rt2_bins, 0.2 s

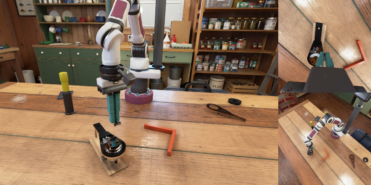R 438 -28 126, 0 0 -100, -69 73 0, 6. Camera 861 99 395, -92 -10 -38, -12 99 1

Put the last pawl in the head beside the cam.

0 135 121 121 128 128 130 238
